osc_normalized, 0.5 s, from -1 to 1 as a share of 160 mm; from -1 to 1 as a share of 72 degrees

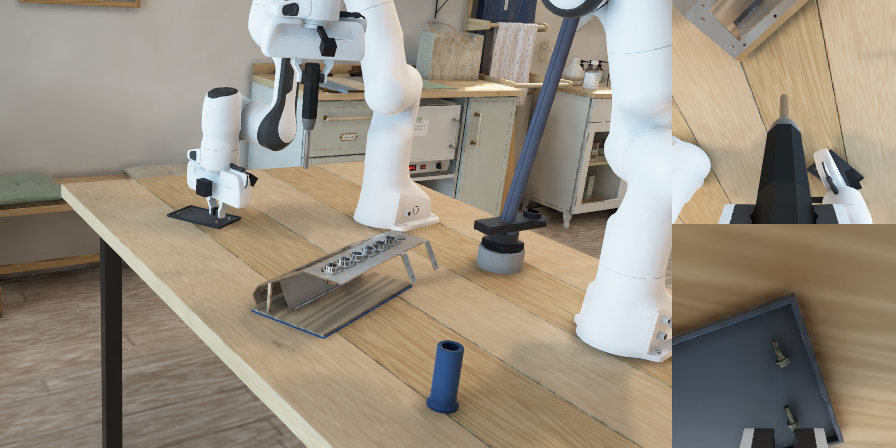R 464 -470 32, 1 0 -100, -20 98 -1, 9. L 412 -180 392, 0 0 -100, 96 -28 0, 28. Camera 1229 1118 595, -54 -78 -31, -83 55 8

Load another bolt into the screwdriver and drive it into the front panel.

[-0.012, 0.000, 0.004, 0.000, -0.006, 0.581, 0.76, 0.000, 0.000, 0.000, 0.000, 0.000, 0.000, 1.00]
